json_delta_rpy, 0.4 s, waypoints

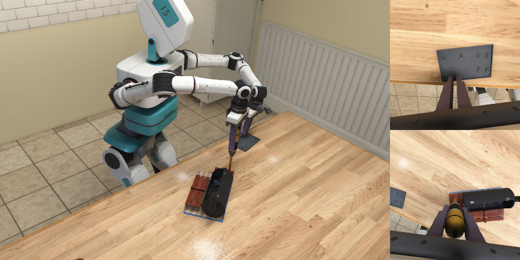R 533 -117 211, 0 0 -100, 0 -100 0, 36. L 459 256 36, -17 2 -98, -14 -99 0, 9. Base. Camera 935 -1310 1094, -37 75 -55, 88 48 6

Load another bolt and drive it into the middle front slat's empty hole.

{"right": {"position": {"x": 9.1, "y": -2.4, "z": -4.0}, "rotation": {"roll": 0.0, "pitch": -0.1, "yaw": 0.0}, "grip": 0.20}, "left": {"position": {"x": -2.1, "y": 0.7, "z": -9.3}, "grip": 0.08}}
